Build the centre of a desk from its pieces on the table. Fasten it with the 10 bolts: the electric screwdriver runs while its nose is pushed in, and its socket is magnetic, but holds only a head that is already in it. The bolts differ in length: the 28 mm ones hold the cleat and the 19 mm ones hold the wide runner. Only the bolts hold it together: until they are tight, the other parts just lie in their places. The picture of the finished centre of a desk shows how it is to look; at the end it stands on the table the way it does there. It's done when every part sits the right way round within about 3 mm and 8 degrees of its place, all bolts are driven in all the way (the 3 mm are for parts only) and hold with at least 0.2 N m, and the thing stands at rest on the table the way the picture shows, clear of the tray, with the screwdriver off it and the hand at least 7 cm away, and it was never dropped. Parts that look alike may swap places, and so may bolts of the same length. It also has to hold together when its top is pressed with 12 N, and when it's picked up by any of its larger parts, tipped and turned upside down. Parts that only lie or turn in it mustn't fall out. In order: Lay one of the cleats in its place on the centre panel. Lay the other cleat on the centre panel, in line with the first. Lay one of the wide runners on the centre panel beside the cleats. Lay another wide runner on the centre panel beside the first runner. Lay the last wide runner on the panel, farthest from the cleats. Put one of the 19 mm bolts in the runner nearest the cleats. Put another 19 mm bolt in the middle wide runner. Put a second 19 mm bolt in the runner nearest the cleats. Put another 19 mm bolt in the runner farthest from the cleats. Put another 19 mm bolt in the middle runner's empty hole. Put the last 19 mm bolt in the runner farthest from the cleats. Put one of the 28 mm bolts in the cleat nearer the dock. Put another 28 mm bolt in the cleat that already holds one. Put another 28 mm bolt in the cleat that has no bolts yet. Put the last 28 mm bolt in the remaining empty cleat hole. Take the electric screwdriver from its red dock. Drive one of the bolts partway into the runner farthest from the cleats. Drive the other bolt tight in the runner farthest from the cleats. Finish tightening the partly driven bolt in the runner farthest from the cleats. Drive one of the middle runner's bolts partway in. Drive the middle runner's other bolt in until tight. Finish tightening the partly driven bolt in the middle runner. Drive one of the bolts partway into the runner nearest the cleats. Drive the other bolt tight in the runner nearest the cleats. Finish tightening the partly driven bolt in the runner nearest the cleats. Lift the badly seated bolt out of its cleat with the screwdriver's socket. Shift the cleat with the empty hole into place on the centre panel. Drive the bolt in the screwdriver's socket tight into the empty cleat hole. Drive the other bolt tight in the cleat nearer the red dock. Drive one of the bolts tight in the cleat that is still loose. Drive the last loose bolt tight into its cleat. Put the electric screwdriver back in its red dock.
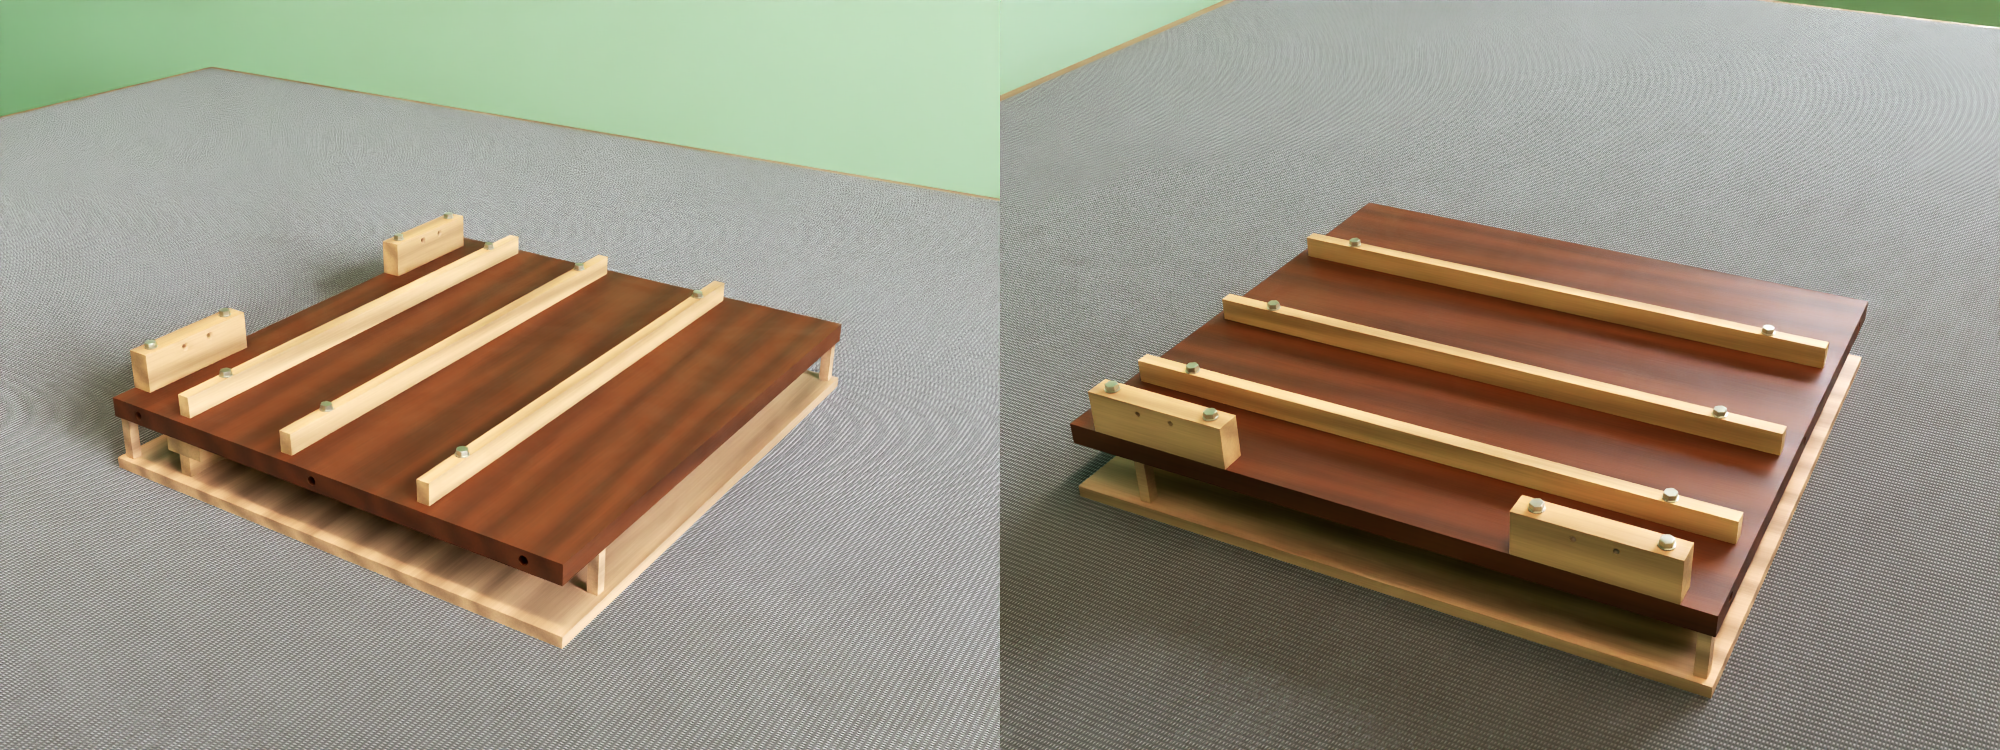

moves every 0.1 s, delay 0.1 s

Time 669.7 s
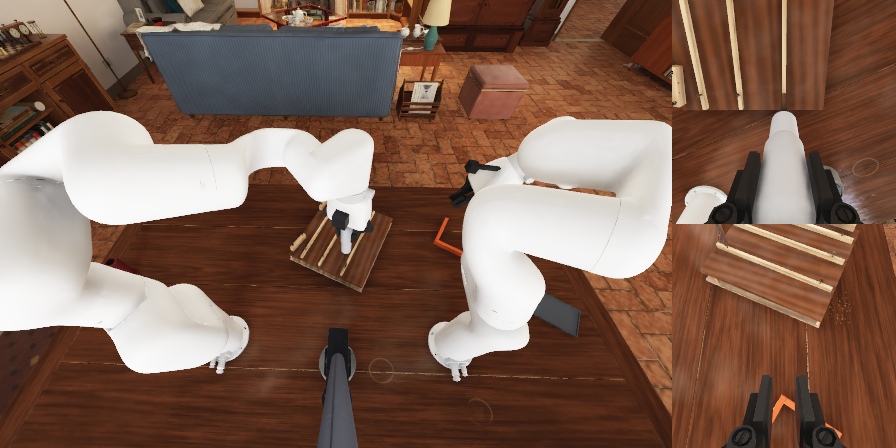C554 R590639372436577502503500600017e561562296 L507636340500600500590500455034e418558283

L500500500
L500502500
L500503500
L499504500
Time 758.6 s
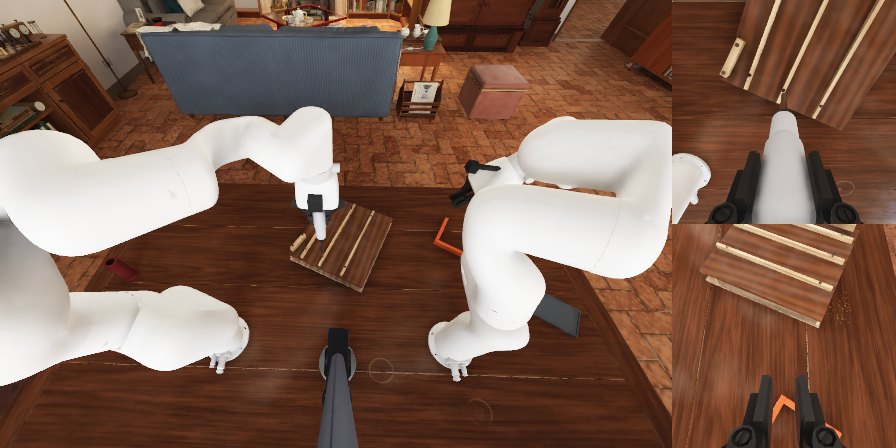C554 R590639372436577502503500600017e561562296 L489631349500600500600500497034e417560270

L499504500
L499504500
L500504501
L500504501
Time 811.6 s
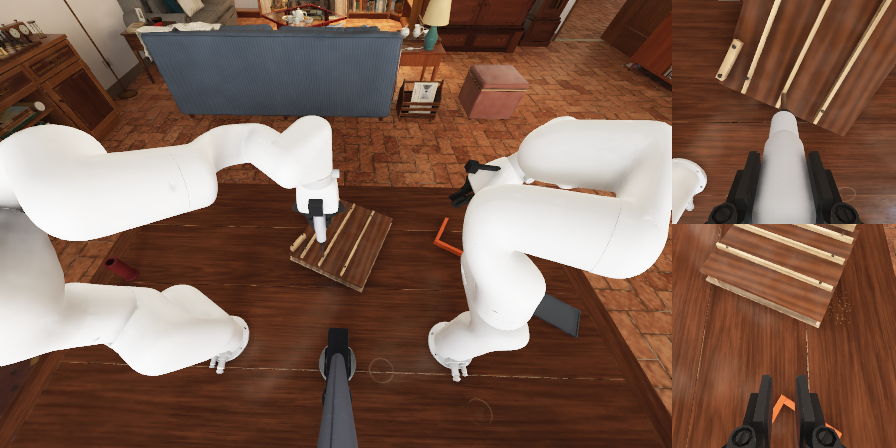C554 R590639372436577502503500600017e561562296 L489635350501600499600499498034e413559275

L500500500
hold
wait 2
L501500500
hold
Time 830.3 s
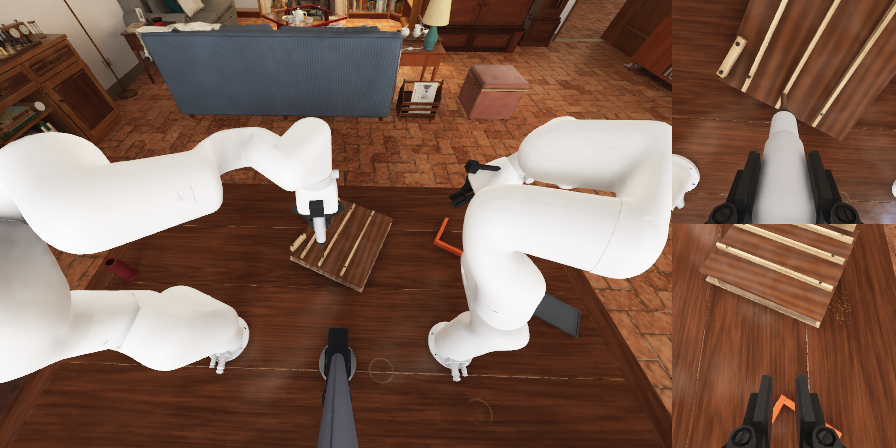C554 R590639372436577502503500600017e561562296 L488636350501600500600499504034e417560271

L482488509500503500500
L468491514500504500500
L467492514500504500500
L474494510500503500500
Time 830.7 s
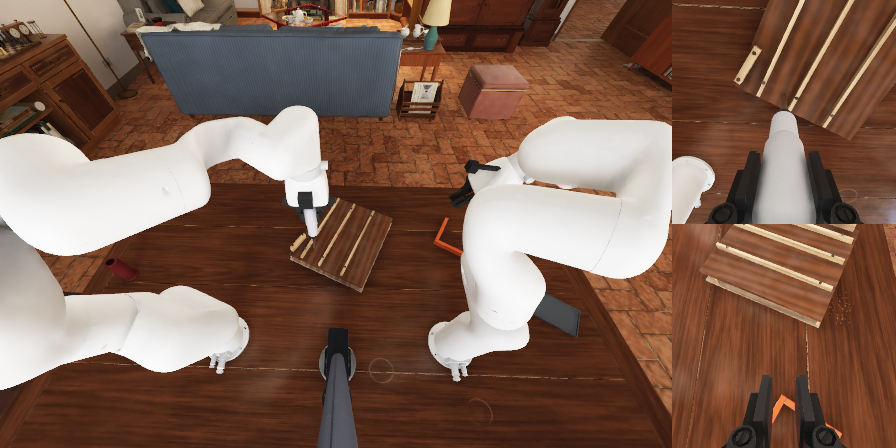C554 R590639372436577502503500600017e561562296 L480632353501600500600499501034e415560269

L486496506500502501500
L494498503
hold
hold
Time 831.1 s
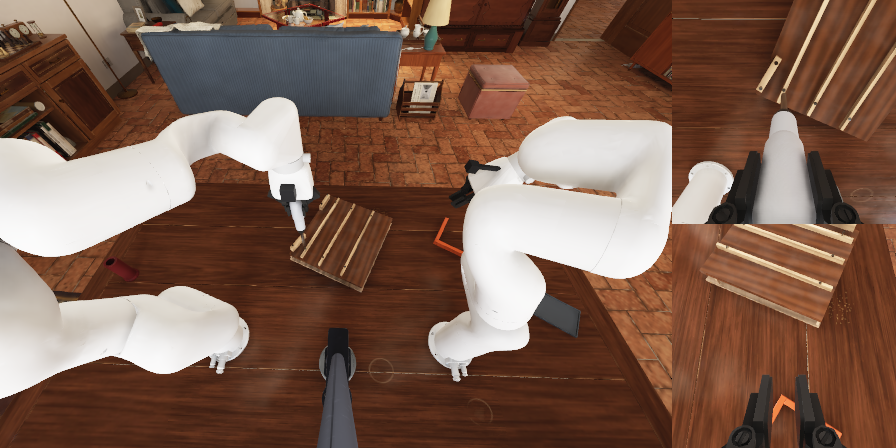C554 R590639372436577502503500600017e561562296 L473630356500600500600500497034e414561267

L500499500
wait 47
L500500500
L500502500
L501504501
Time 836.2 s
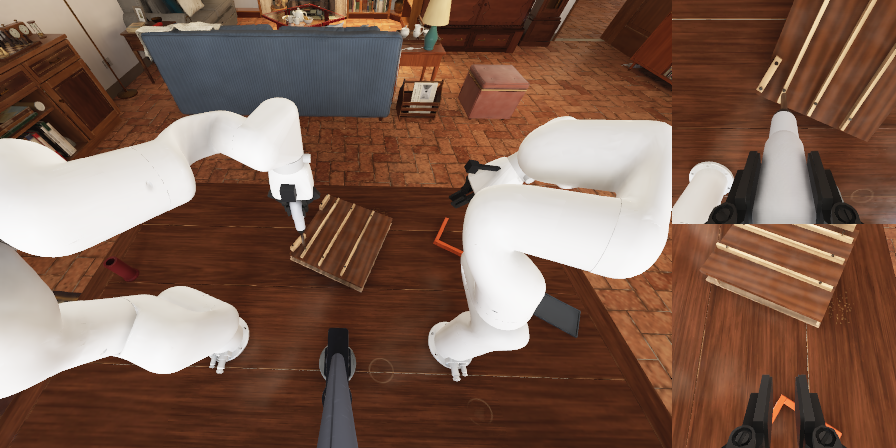C554 R590639372436577502503500600017e561562296 L473630356500600500600500497034e414561267

L501504501
L500503500
L500503501
L500503501
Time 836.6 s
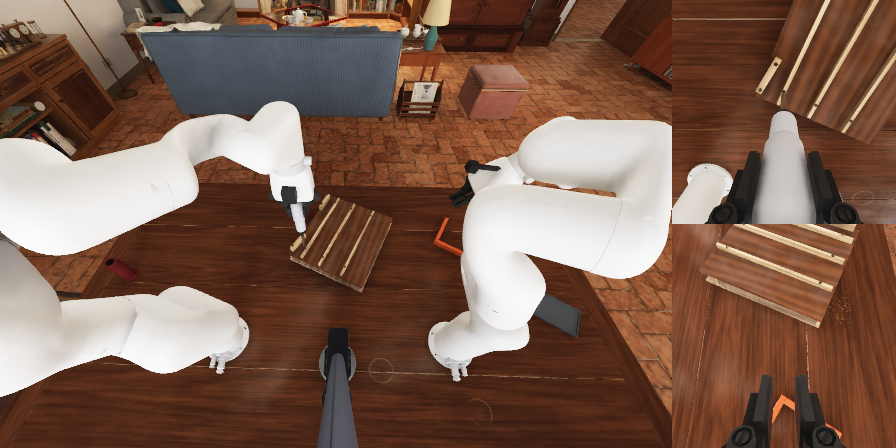C554 R590639372436577502503500600017e561562296 L473632357500600500600500497034e414561268

L500503501
L500502501
L500501500
hold
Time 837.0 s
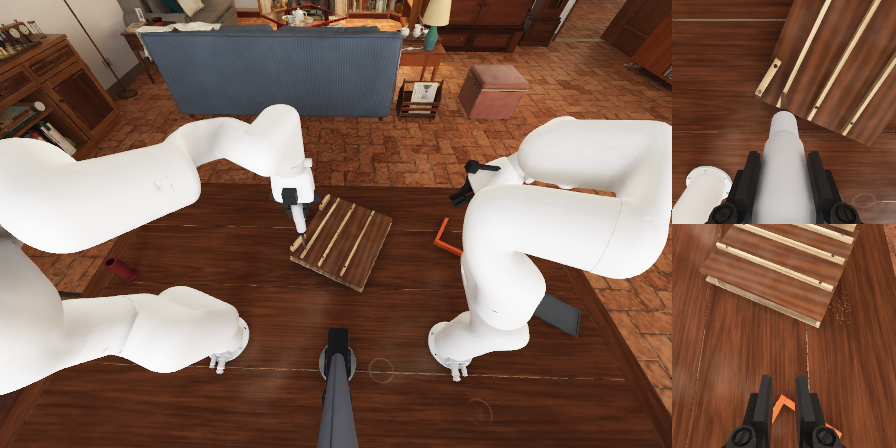C554 R590639372436577502503500600017e561562296 L473634357500600500600500497034e415561268

hold
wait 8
L500500500
hold
L500500500
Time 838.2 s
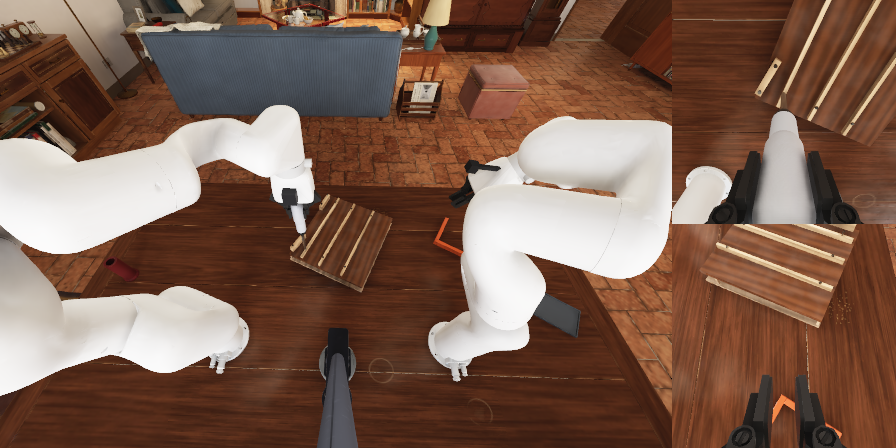C554 R590639372436577502503500600017e561562296 L473634357500600500600500497034e414561268

hold
L500500500
hold
L500500500
hold
L500500500
hold
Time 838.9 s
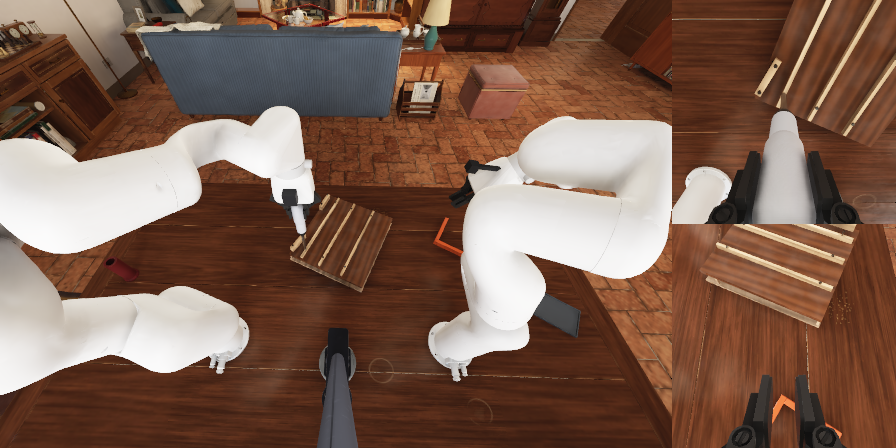C554 R590639372436577502503500600017e561562296 L473635357500600500600500497034e415561268

L500500500
hold
L500500500
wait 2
L500500500
hold
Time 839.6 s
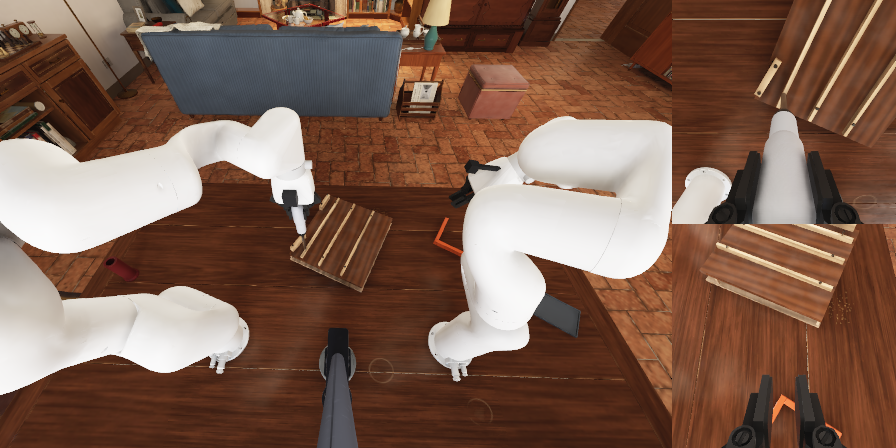C554 R590639372436577502503500600017e561562296 L473635357500600500600500497034e415561268

hold
hold
L501500500
hold
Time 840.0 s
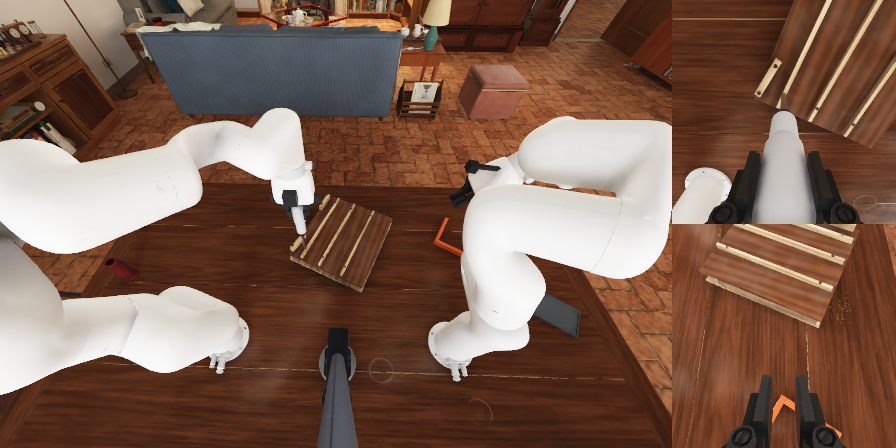C554 R590639372436577502503500600017e561562296 L473636357500600500600500497034e415561268

L500500500
hold
hold
hold
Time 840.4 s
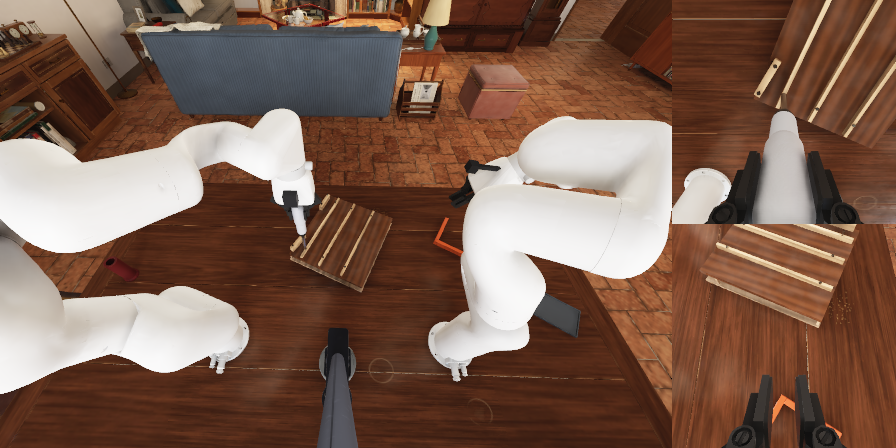C554 R590639372436577502503500600017e561562296 L473636357500600500600500497034e415561269

hold
Le505501496
hold
L501499499
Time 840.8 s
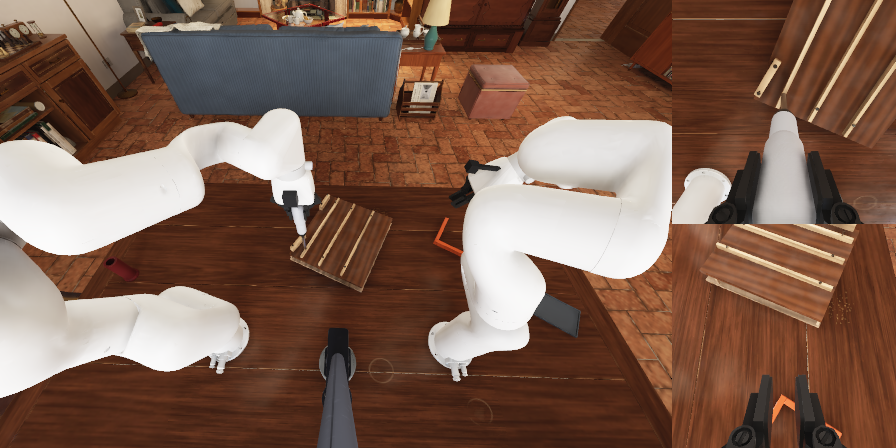C554 R590639372436577502503500600017e561562296 L473636357500600500600500497034e416561268

L501500499
hold
hold
L500501500
hold
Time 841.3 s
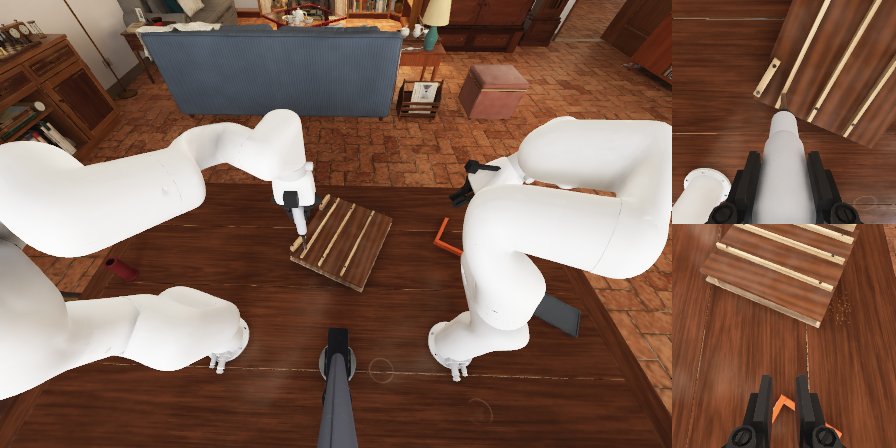C554 R590639372436577502503500600017e561562296 L473636357500600500600500497034e416561268

hold
L500500500
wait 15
L499499500
hold
L498499500
hold
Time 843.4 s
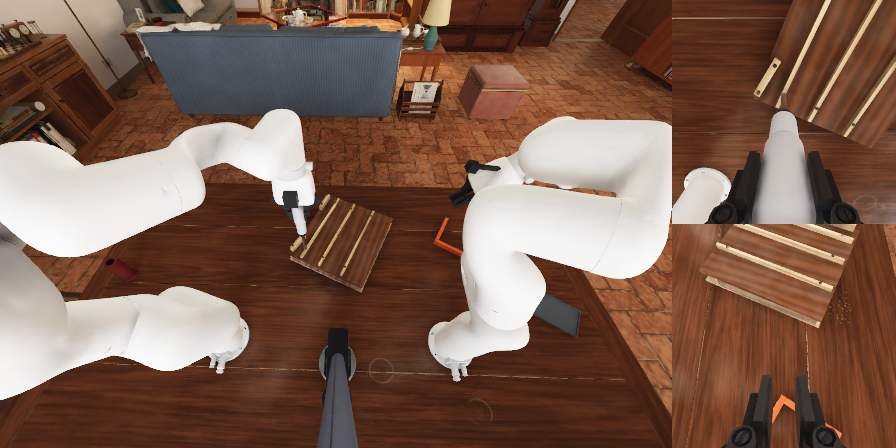C554 R590639372436577502503500600017e561562296 L473636357500600500600500497034e416561268

L500499500
hold
L501499499
L501500500
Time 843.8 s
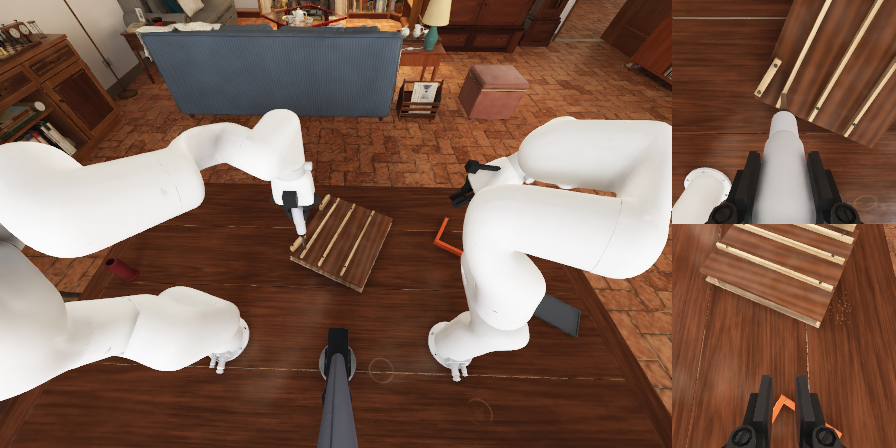C554 R590639372436577502503500600017e561562296 L473636357500600500600500497034e416561267

L502500500
L501500501
hold
L499500501
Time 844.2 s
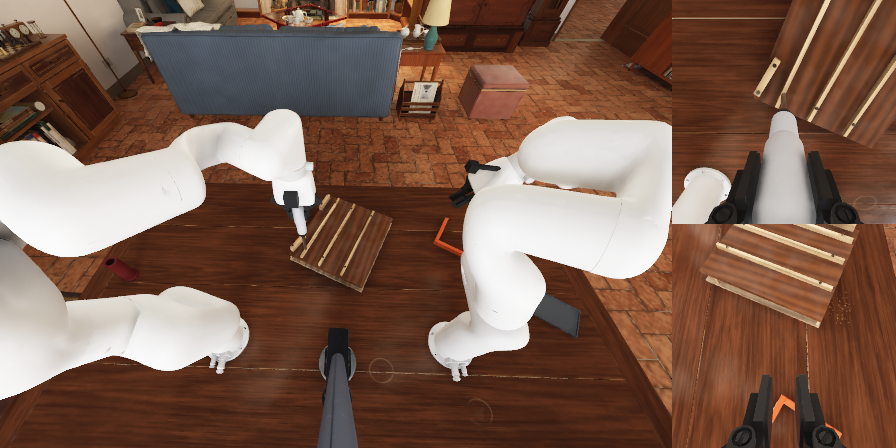C554 R590639372436577502503500600017e561562296 L473636357500600500600500497034e416561268

L499499501
hold
L500499500
L500499499
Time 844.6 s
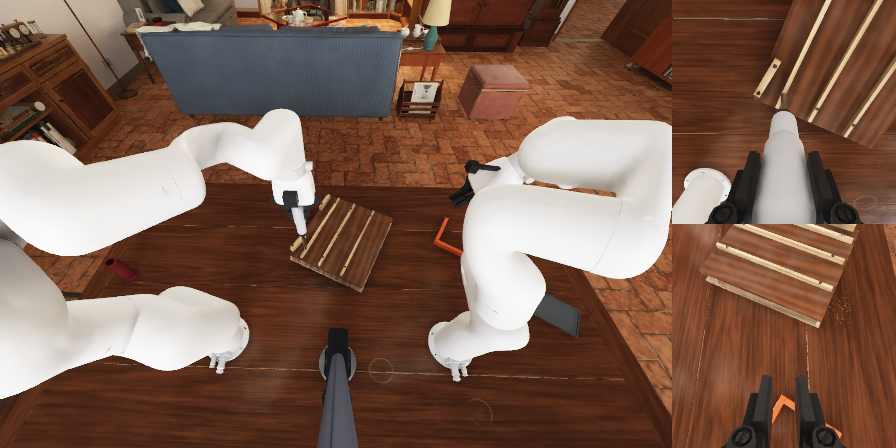C554 R590639372436577502503500600017e561562296 L473636357500600500600500497034e416561268

hold
hold
hold
hold
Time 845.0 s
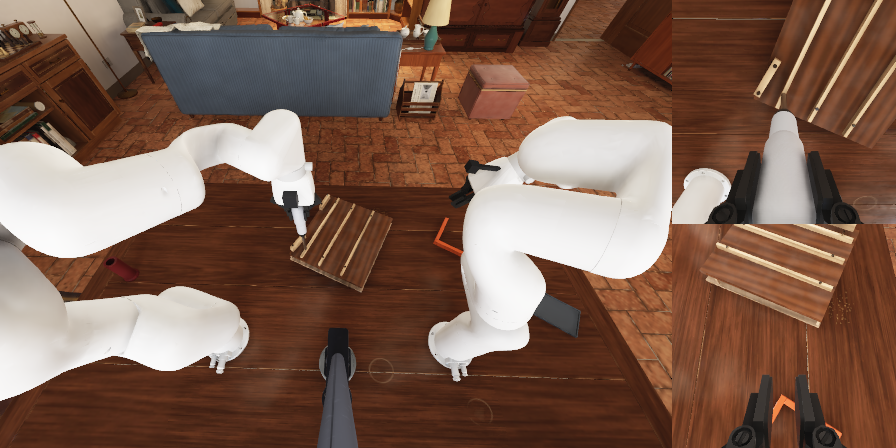C554 R590639372436577502503500600017e561562296 L473636357500600500600500497034e416561267

hold
L500501500
L500503500
L499504499
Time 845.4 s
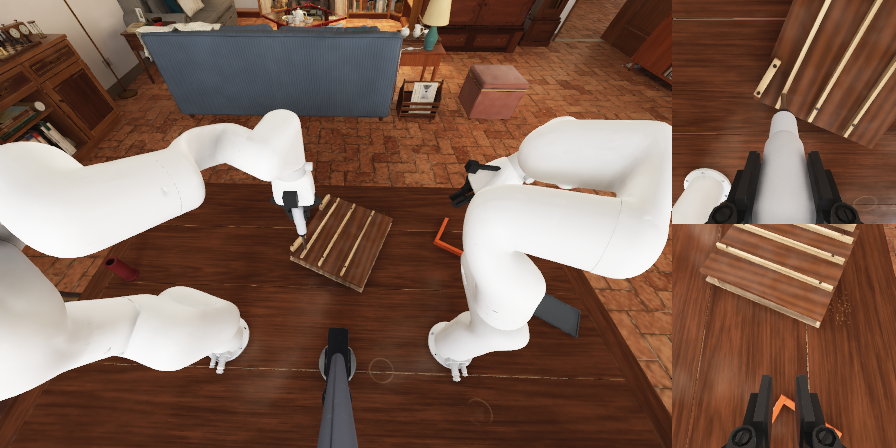C554 R590639372436577502503500600017e561562296 L473636357500600500600500497034e416561267

L499504499
L499504499
hold
L499504499
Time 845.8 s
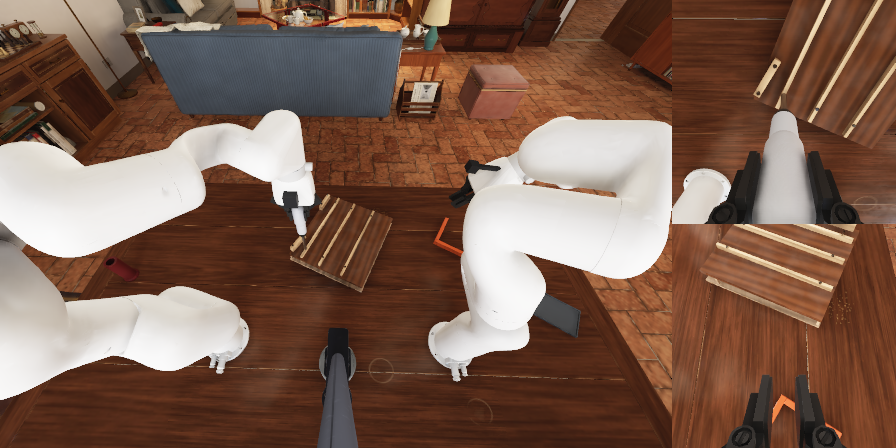C554 R590639372436577502503500600017e561562296 L473636357500600500600500497034e416561267

L499504499
L499505499
hold
hold
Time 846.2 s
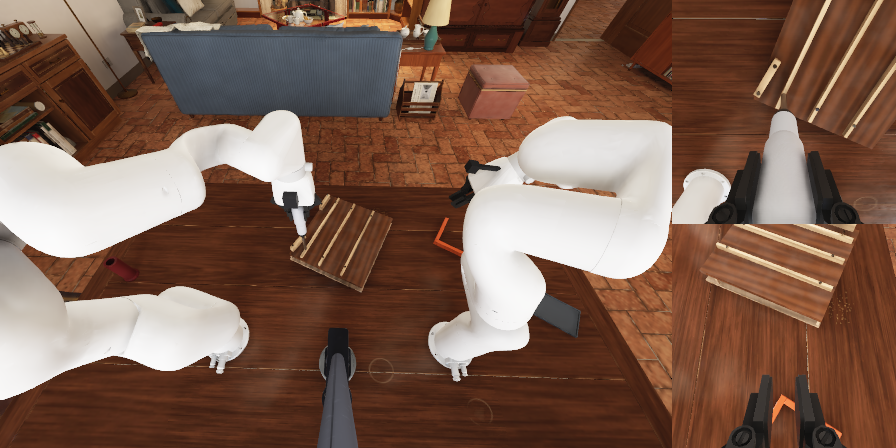C554 R590639372436577502503500600017e561562296 L473637357500600500600500497034e416561267

hold
hold
hold
L499505499
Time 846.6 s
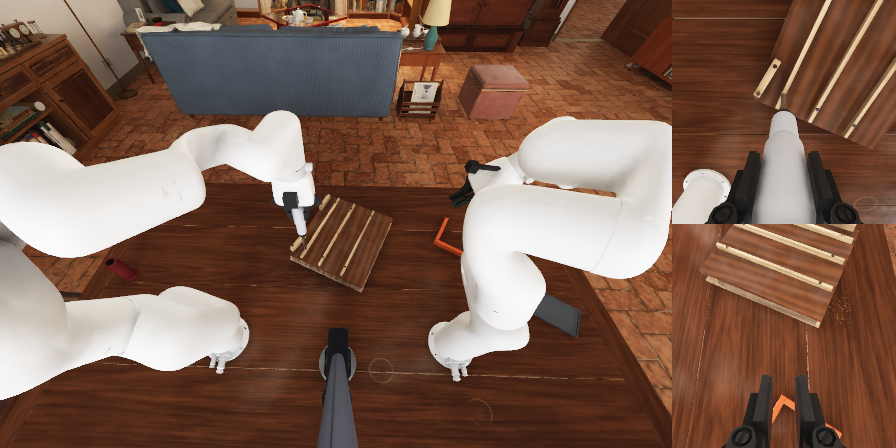C554 R590639372436577502503500600017e561562296 L473637357500600500600500497034e416561267

hold
hold
hold
hold
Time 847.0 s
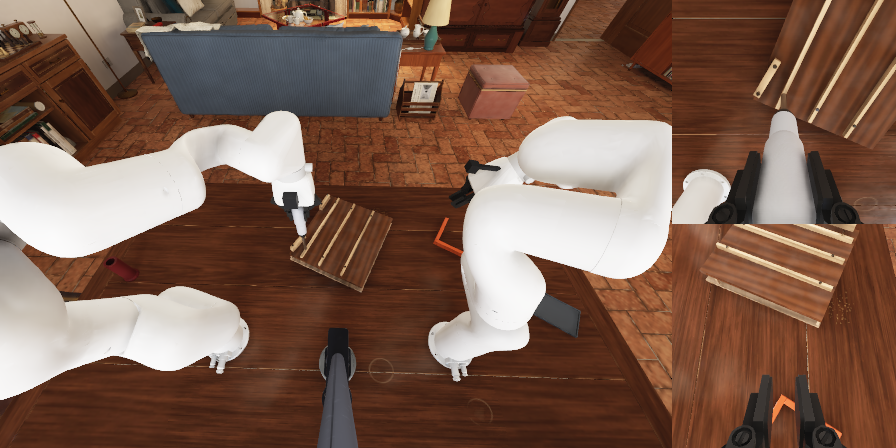C554 R590639372436577502503500600017e561562296 L473637357500600500600500497034e416561267

hold
hold
hold
hold
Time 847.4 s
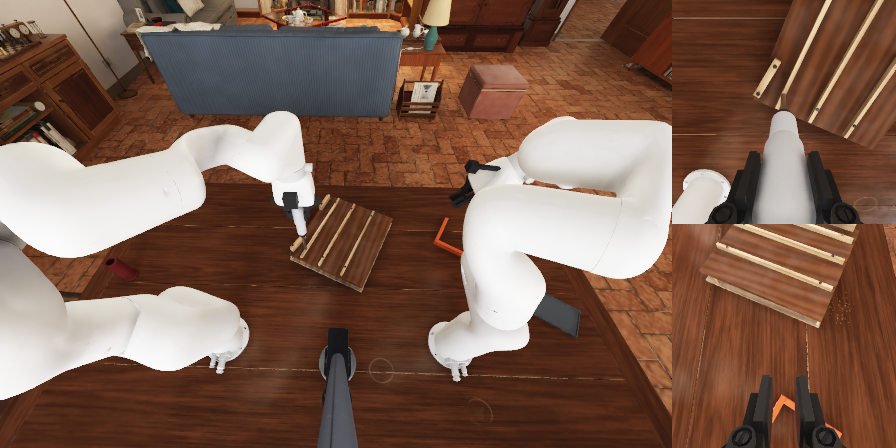C554 R590639372436577502503500600017e561562296 L473637357500600500600500497034e416561267

hold
hold
hold
hold
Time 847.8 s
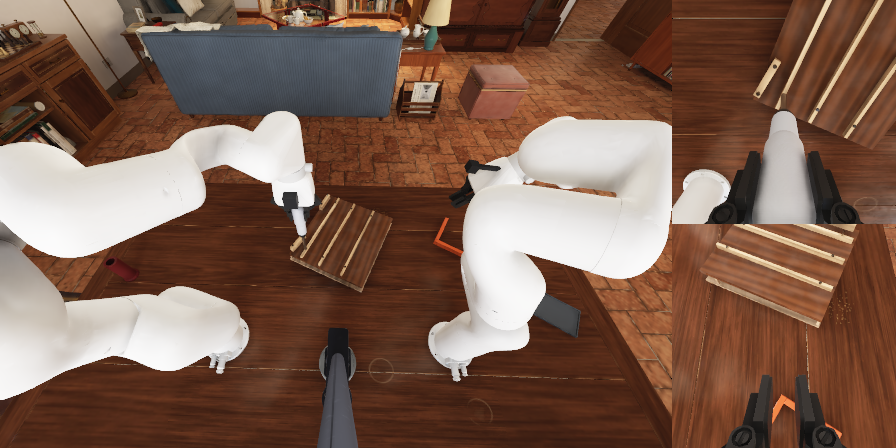C554 R590639372436577502503500600017e561562296 L473637357500600500600500497034e416561267

hold
L499504499
hold
hold
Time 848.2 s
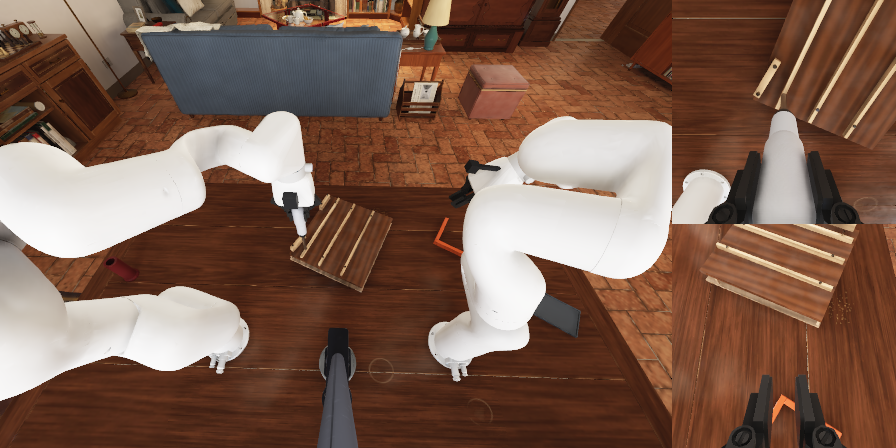C554 R590639372436577502503500600017e561562296 L473637357500600500600500497034e416561267

hold
hold
hold
hold
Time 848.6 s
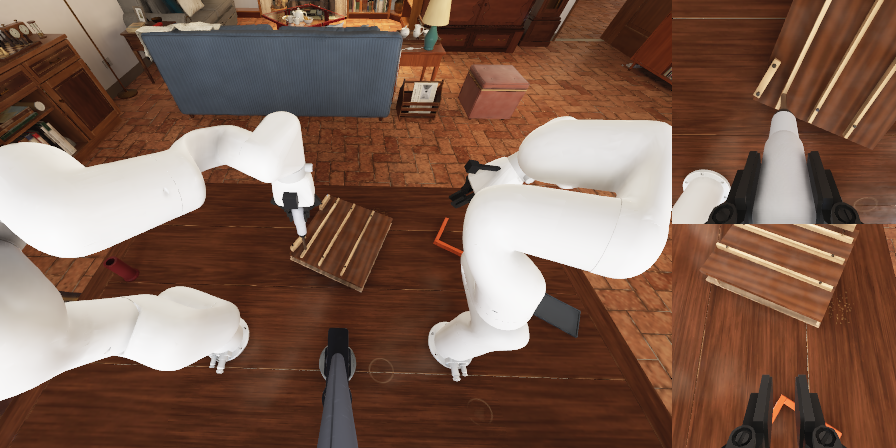C554 R590639372436577502503500600017e561562296 L473637357500600500600500497034e416561267

hold
hold
hold
hold
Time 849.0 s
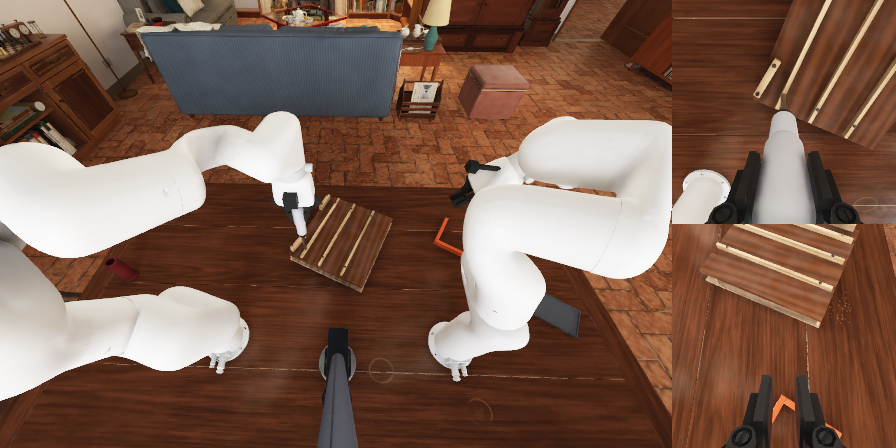C554 R590639372436577502503500600017e561562296 L473637357500600500600500497034e416561267

hold
hold
hold
hold
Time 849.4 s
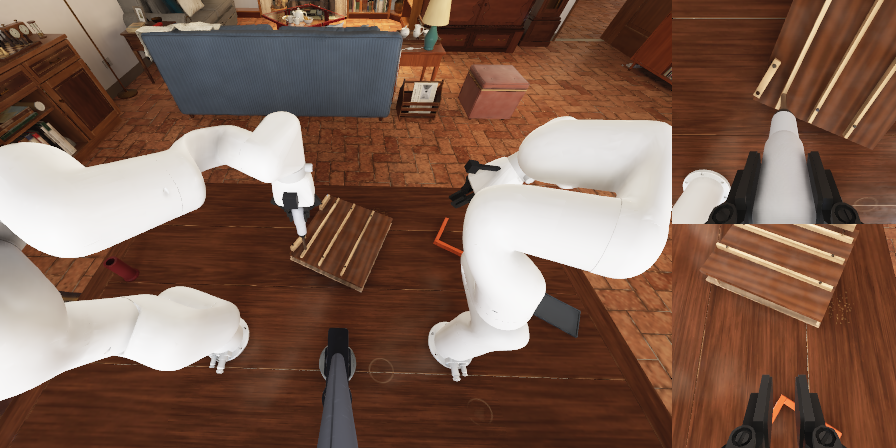C554 R590639372436577502503500600017e561562296 L473637357500600500600500497034e416561267

hold
hold
hold
hold
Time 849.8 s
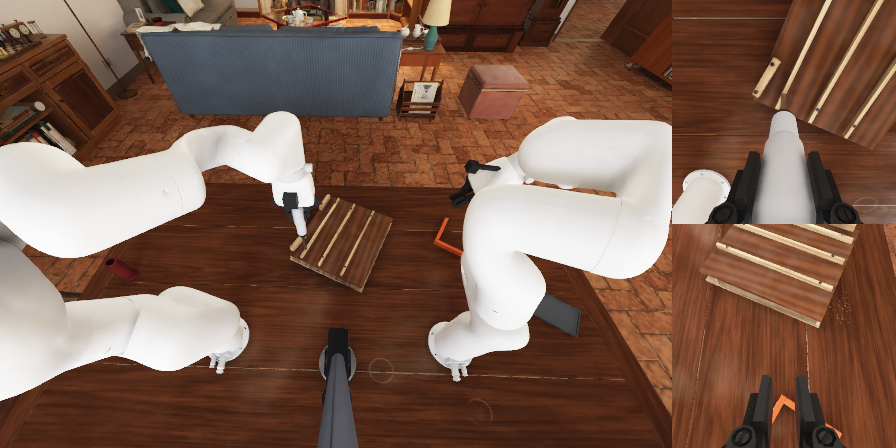C554 R590639372436577502503500600017e561562296 L473637357500600500600500497034e416561267

hold
hold
hold
hold
